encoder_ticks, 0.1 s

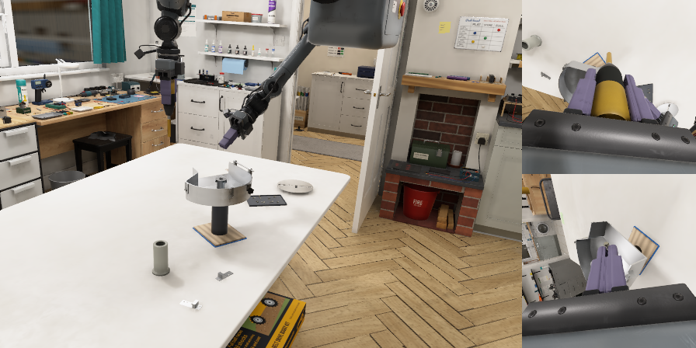R joints 64 49 -120 90 3 18 -52, 444 -138 249, 20 78 -59, 10 -62 -78, 2. L joints 95 6 -112 71 -71 12 -9, 548 36 415, 0 0 -100, 27 -96 0, 36. Torso joints 687. Base. Camera -260 1127 652, 38 -86 -33, -91 -42 6
2771,2602,682,3069,2078,2248,1458,2,3125,2120,774,2855,1239,2180,1947,36,687,0,0,2048

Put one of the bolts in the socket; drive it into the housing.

2747,2544,683,2998,2168,2303,1299,0,3126,2120,774,2855,1238,2181,1947,27,687,0,0,2048
